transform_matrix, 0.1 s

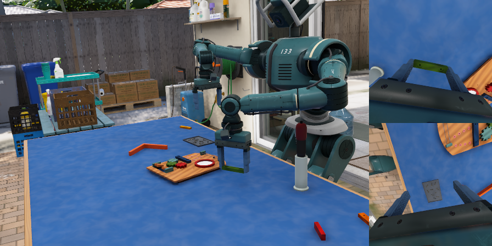R 357 -189 205, 0 0 -100, 99 12 0, 110. L 501 274 83, 0 0 -100, 52 -86 0, 80. Base. Camera 1080 1294 520, -37 -90 -23, -92 39 -7
right matrix: -0.123 0.992 0.003 0.357 0.992 0.123 -0.004 -0.189 -0.004 0.003 -1.000 0.205; gripper: 0.110
left matrix: 0.857 0.515 0.000 0.501 0.515 -0.857 -0.004 0.274 -0.002 0.004 -1.000 0.083; gripper: 0.080
base: 0.000 0.000 0.000

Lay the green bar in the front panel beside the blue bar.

right matrix: -0.123 0.992 0.003 0.357 0.992 0.123 -0.002 -0.189 -0.003 0.003 -1.000 0.205
left matrix: 0.880 0.474 -0.001 0.507 0.474 -0.880 -0.004 0.222 -0.002 0.003 -1.000 0.084; gripper: 0.070
